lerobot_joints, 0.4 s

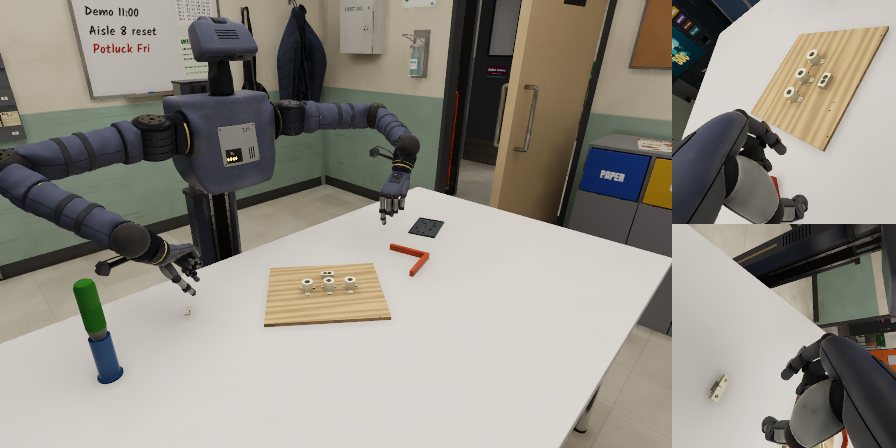R joints 75 86 -101 118 126 -66 -141, 317 -282 81, 28 40 -88, -82 57 0, 28, tips 15 17 124, 15 77 126, 6 43 74, -10 41 66, -22 39 59. L joints 81 73 -90 107 112 -54 -47, 469 277 143, 0 0 -100, -34 94 0, 32, tips 15 -14 124, 15 -79 125, 6 -43 74, -10 -41 66, -21 -39 59. Torso joints 655. Camera 1186 -616 624, -66 63 -41, 69 73 0
{"right_j1.pos": 74.9, "right_j2.pos": 86.0, "right_j3.pos": -100.9, "right_j4.pos": 117.7, "right_j5.pos": 126.0, "right_j6.pos": -66.0, "right_j7.pos": -141.1, "right_grip.pos": 30, "right_thumb_x.pos": 14.8, "right_thumb_y.pos": 16.8, "right_thumb_z.pos": 124.1, "right_index_x.pos": 14.7, "right_index_y.pos": 77.2, "right_index_z.pos": 125.5, "right_middle_x.pos": 6.1, "right_middle_y.pos": 43.3, "right_middle_z.pos": 74.1, "right_ring_x.pos": -10.0, "right_ring_y.pos": 40.5, "right_ring_z.pos": 66.2, "right_little_x.pos": -21.6, "right_little_y.pos": 39.2, "right_little_z.pos": 59.2, "left_j1.pos": 81.4, "left_j2.pos": 73.5, "left_j3.pos": -90.2, "left_j4.pos": 106.9, "left_j5.pos": 111.5, "left_j6.pos": -54.2, "left_j7.pos": -46.5, "left_grip.pos": 33, "left_thumb_x.pos": 15.4, "left_thumb_y.pos": -14.2, "left_thumb_z.pos": 124.1, "left_index_x.pos": 14.7, "left_index_y.pos": -79.1, "left_index_z.pos": 125.4, "left_middle_x.pos": 6.0, "left_middle_y.pos": -43.4, "left_middle_z.pos": 74.1, "left_ring_x.pos": -9.9, "left_ring_y.pos": -40.6, "left_ring_z.pos": 65.7, "left_little_x.pos": -21.0, "left_little_y.pos": -38.9, "left_little_z.pos": 59.1, "t1.pos": 655.4}

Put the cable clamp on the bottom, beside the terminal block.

{"right_j1.pos": 73.6, "right_j2.pos": 89.1, "right_j3.pos": -101.0, "right_j4.pos": 115.6, "right_j5.pos": 127.5, "right_j6.pos": -68.0, "right_j7.pos": -147.5, "right_grip.pos": 30, "right_thumb_x.pos": 14.9, "right_thumb_y.pos": 16.6, "right_thumb_z.pos": 124.2, "right_index_x.pos": 14.4, "right_index_y.pos": 76.8, "right_index_z.pos": 125.5, "right_middle_x.pos": 6.1, "right_middle_y.pos": 43.3, "right_middle_z.pos": 74.2, "right_ring_x.pos": -10.0, "right_ring_y.pos": 40.5, "right_ring_z.pos": 65.5, "right_little_x.pos": -21.5, "right_little_y.pos": 39.2, "right_little_z.pos": 59.3, "left_j1.pos": 81.5, "left_j2.pos": 73.5, "left_j3.pos": -90.2, "left_j4.pos": 106.9, "left_j5.pos": 111.4, "left_j6.pos": -54.2, "left_j7.pos": -46.5, "left_grip.pos": 34, "left_thumb_x.pos": 15.5, "left_thumb_y.pos": -13.9, "left_thumb_z.pos": 124.1, "left_index_x.pos": 14.7, "left_index_y.pos": -79.1, "left_index_z.pos": 125.4, "left_middle_x.pos": 6.1, "left_middle_y.pos": -44.0, "left_middle_z.pos": 73.7, "left_ring_x.pos": -9.9, "left_ring_y.pos": -40.5, "left_ring_z.pos": 65.3, "left_little_x.pos": -20.7, "left_little_y.pos": -38.9, "left_little_z.pos": 59.1, "t1.pos": 655.4}
